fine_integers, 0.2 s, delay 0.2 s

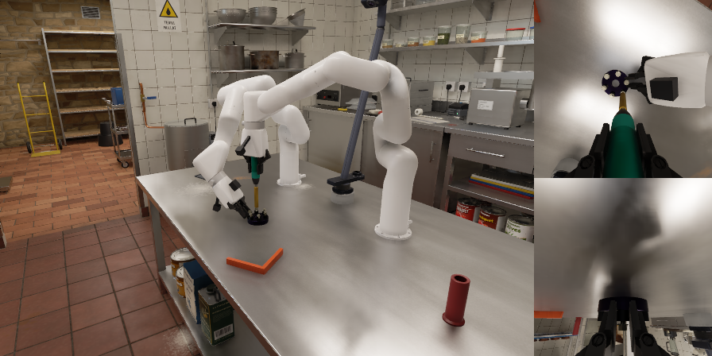R 455 -66 35, -42 54 -73, -79 -61 0, 16. L 405 -54 210, 1 0 -100, 44 -90 0, 33. Camera 1022 1076 584, -48 -82 -31, -86 51 -2
45521,-6562,3487,-23868,11715,9364,1561,40538,-5362,21017,-30552,-7170,-102,3277

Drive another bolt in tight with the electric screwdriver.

45512,-6597,3493,-23875,11718,9359,0,40640,-5395,20996,-30557,-7180,-109,0
